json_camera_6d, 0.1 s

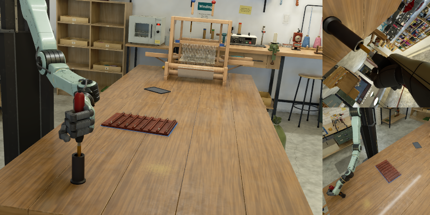R -294 66 1064, -61 26 -75, 79 32 -52, 0, tips 44 76 123, 27 50 80, 7 48 79, -13 44 76. Base. Camera 566, 7 -96 -28
{"arm": {"position": [-0.294, 0.066, 1.064], "rotation": [-0.104, 0.910, 0.401, 0.789, 0.321, -0.525], "gripper": 0.000, "thumb": [0.044, 0.076, 0.123], "index": [0.027, 0.050, 0.080], "middle": [0.007, 0.048, 0.079], "ring": [-0.013, 0.044, 0.076]}, "base": [0.000, 0.000, 0.000]}

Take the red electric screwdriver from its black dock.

{"arm": {"position": [-0.293, 0.038, 1.055], "rotation": [-0.100, 0.909, 0.404, 0.787, 0.320, -0.528], "gripper": 0.000, "thumb": [0.043, 0.083, 0.118], "index": [0.027, 0.053, 0.071], "middle": [0.007, 0.049, 0.074], "ring": [-0.014, 0.049, 0.065]}, "base": [0.000, 0.000, 0.000]}
